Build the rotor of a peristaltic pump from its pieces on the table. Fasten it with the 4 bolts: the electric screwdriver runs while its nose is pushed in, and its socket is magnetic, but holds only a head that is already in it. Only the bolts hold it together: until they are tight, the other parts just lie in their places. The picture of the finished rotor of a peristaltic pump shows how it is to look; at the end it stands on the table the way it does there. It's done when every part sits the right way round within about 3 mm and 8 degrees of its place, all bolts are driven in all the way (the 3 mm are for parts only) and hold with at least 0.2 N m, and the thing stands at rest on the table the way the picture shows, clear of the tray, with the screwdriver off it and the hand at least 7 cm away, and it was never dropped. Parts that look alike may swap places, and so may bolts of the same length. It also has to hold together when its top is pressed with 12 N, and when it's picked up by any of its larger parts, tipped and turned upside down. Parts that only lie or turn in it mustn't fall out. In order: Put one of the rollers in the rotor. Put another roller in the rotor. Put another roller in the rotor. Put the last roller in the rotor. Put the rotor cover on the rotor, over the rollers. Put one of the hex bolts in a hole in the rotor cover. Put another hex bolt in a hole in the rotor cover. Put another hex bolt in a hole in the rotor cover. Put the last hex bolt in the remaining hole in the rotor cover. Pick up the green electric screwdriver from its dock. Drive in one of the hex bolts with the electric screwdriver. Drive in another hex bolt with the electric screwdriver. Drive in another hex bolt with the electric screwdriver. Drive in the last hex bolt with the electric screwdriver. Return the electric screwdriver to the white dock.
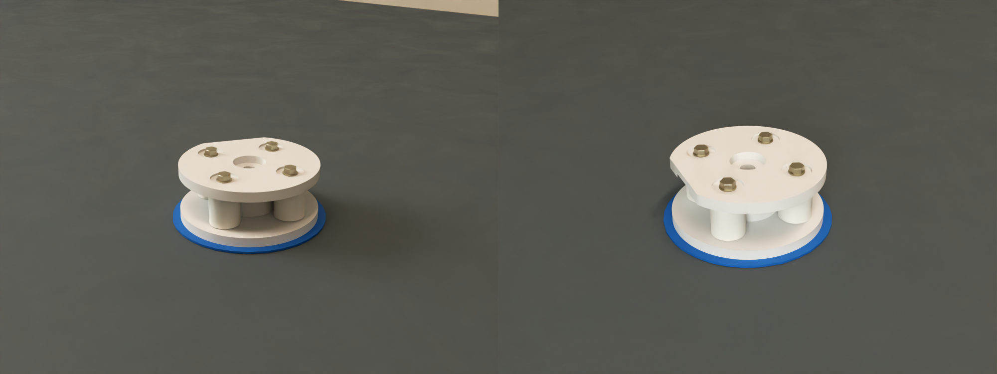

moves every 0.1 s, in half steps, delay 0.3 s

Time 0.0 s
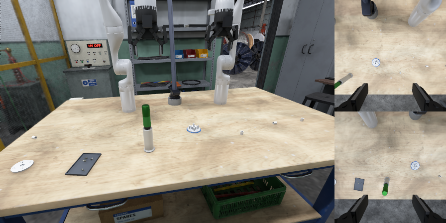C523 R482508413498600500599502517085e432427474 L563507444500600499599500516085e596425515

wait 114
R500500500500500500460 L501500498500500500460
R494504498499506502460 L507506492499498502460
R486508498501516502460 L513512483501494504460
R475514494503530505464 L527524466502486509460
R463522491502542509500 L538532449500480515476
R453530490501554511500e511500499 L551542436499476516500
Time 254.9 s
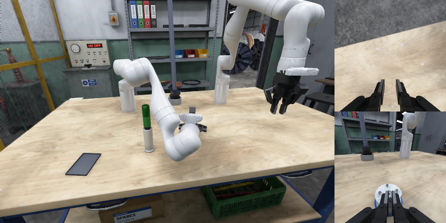C523 R531591420524529592597497476006e473523400 L608561395501600501400501508024e582447460

R500500500500500500505
hold
hold
hold
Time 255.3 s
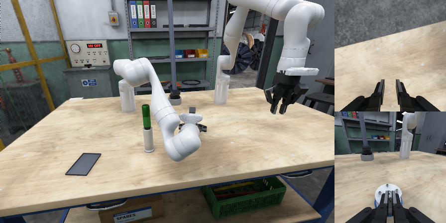C523 R531591420524529592597497476007e473523400 L608561395501600501400501508024e582447460

hold
L498500501501502502540
R500496500 L493502502503508503540
R499488498 L484508506505516506540e501508490
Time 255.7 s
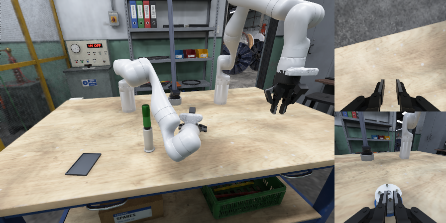C523 R531591420524529592597497476011e473523400 L608561395501600501400501508024e582447460

R498478493 L470512510507526511537
R496466486 L462516514510536516500
R493452481 L456518516513544519500
R490436478497502503535e494450505 L451522518512548522500
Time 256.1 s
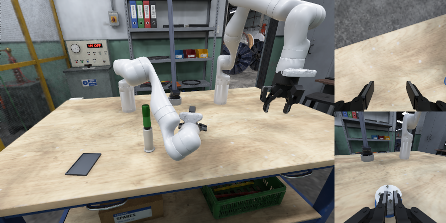C523 R531589420524529592597497476011e472522400 L605562396498600504401497517073e583448459

R485420479492502506500 L447520517511548526500
R484408483489502507500 L450520520511546526500
R481402486489502509500 L448520520508548528500
R479400487488502511500 L448520520505546531500
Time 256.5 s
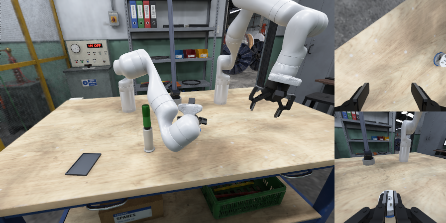C523 R529578416525531592597498475011e471515400 L595566400486598515414481547082e587451454

R478396489488502511500 L451520518505544533500
R478398489488502511500 L451520518503544532500
R479402487488502511500 L449520518500544534500
R476412484486504512500e475438526 L449520518500542535500e520538468
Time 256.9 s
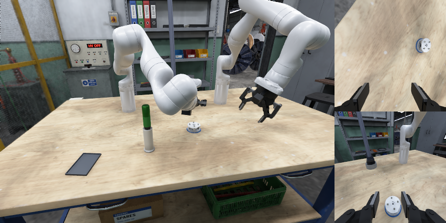C523 R525556413524541588596503473046e467494404 L585570404474592528442462572082e593456448

R470428482481506515500e468442524 L449520518499540537500
R463452478478506516500 L448520520499540539500
R459476477475508520500 L448520520496540541500
R452492473472510523500 L451520518494536540500
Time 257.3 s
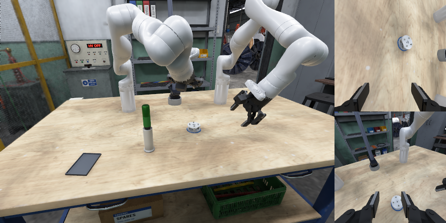C523 R520536410522552582595509469046e462478410 L575574408462584539479452585082e598464442

R452498473470512522500 L449518518494534542500
R450502472468514522500 L449518518493534544500
R450502472466514521500 L449518518491532545500
R450500472466514521500 L449520518491530545500
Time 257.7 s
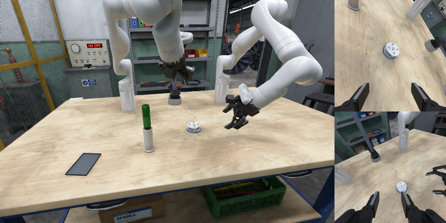C523 R510531405518570569590516460046e457465417 L564579412452573549519454587082e603473435

R450500472467514519500 L453520517491528545500
R450502472465516519500 L451520518489526545500
R450502470466516517500 L453522517487522542500e506558479
R452502471466516517500 L457524518491518535500
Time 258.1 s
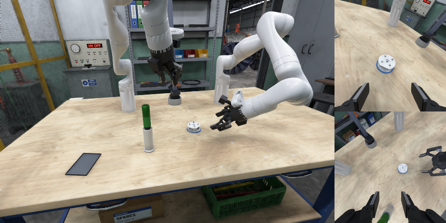C523 R499531399512586549582519446046e454452429 L553583416443559557552472581082e608485429

R450506472466518515500 L466526517494512525500
R453510475467516513500 L478522512495506515500
R455518476469514512500 L488518507498502508500
R468524482474512509500 L495512503
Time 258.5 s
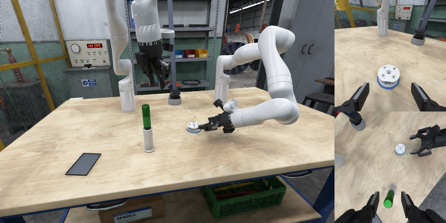C523 R489532393505597525573513433046e451442442 L544589419437546563569496572082e609498424

R479530487482508505500
R488532492489504503500
R495526496
R502514501
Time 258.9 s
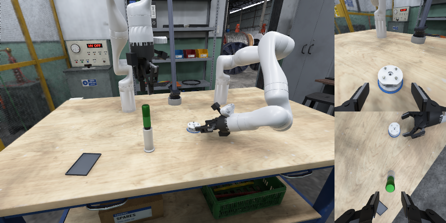C523 R480536388499600505565504424046e448435454 L541592421436543564571501571082e609503422

hold
L499500502
R500500500
hold
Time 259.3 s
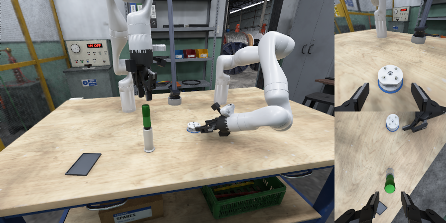C523 R479541388499600501564502423046e448435455 L541592421436543563571501571082e609503423

hold
hold
hold
hold
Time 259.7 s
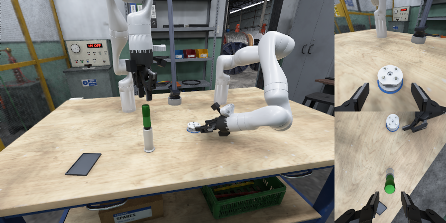C523 R479541388499600501564502423046e448435455 L541592421436543563571501571082e609503423

hold
hold
L498502501
L494506506
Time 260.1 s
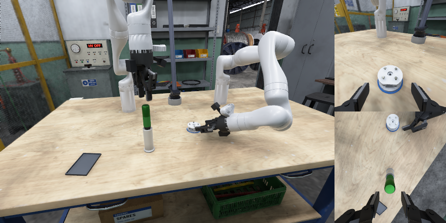C523 R479541388499600501564502423046e448435455 L541592421436543563571501571082e609503423

L488512513
L480518519
L477520520
L477518522
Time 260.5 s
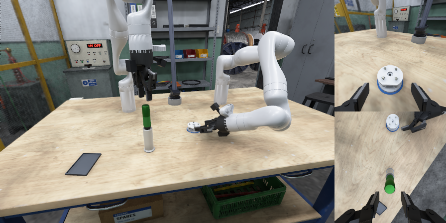C523 R479541388499600501564502423046e448435455 L541593422436543563571501571082e609503423

L480516519
L483510516
L491506510
L494502505
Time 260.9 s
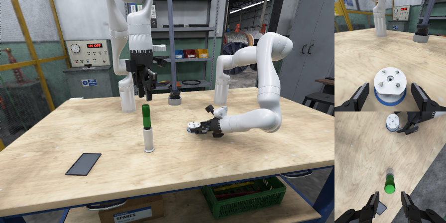C523 R479541388499600501564502423046e448435455 L536597426436543563571501571082e607504422

hold
hold
L500500500500500500483
hold
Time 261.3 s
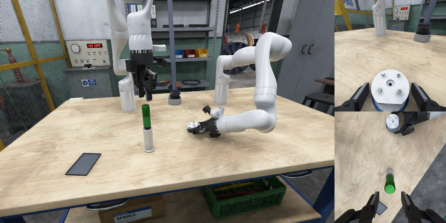C523 R479541388499600501564502423046e448435455 L534598428436543563571501571082e606504422

hold
hold
hold
hold
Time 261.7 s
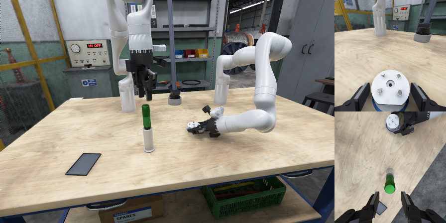C523 R479541388499600501564502423046e448435455 L534598428436543563571501571071e606504422

hold
hold
hold
hold
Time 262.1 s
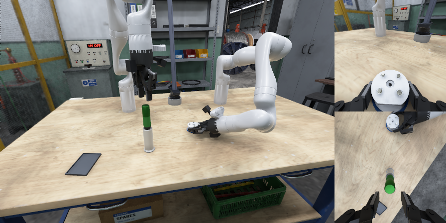C523 R479541388499600501564502423046e448435455 L534598428436543563571501571066e606504422

hold
hold
hold
hold
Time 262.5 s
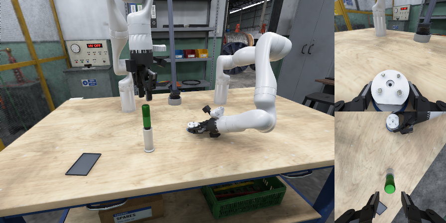C523 R479541388499600501564502423046e448435455 L534598428436543563571501571066e606504422

hold
hold
hold
hold
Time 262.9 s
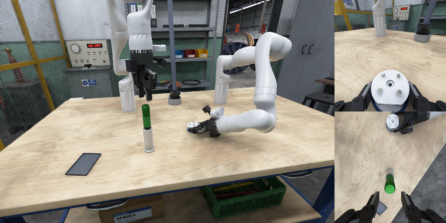C523 R479541388499600501564502423046e448435455 L534598428436543563571501571066e606504422

hold
hold
hold
hold
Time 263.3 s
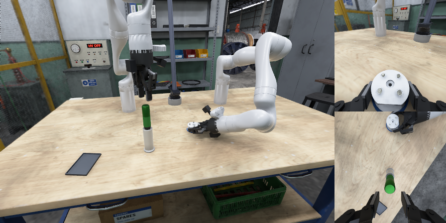C523 R479541388499600501564502423046e448435455 L534598428436543563571501571066e606504422

hold
hold
hold
hold
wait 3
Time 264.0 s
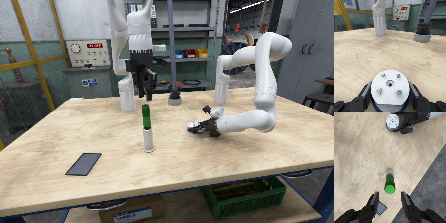C523 R479541388499600501564502423046e448435455 L534598428436543564571501571066e606504422

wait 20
R500502500
R498510499
R498520499
R496534499
R498544499
R498552501
R498552499
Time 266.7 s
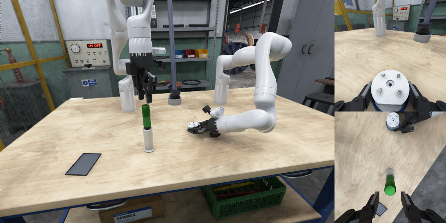C523 R479544388499600501564502423046e449435454 L534598428436543564571501571066e606504422

R498546499
R500540500
R502528501
R500516500
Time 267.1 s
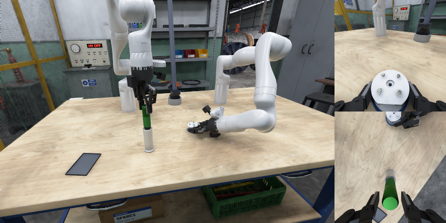C523 R478555387499600502564502423046e450437451 L534598428436543564571501571066e606504422

R500508500
hold
hold
R500500500500500500460
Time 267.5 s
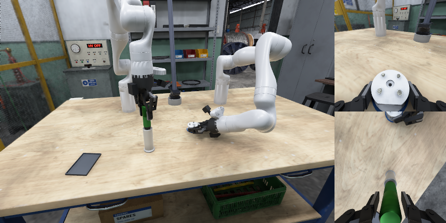C523 R478560388499600502564502423046e451439448 L534598428436543564571501571066e606504422

R500498500500500500460
R500498500500500500460
hold
R500502500500500500470
hold
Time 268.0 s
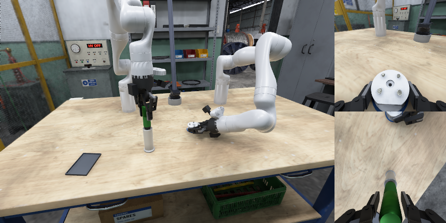C523 R478560388499600502564502423036e451439448 L534598428436543564571501571066e606504422

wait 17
R500496500
R500488500
R500470500
R501448498
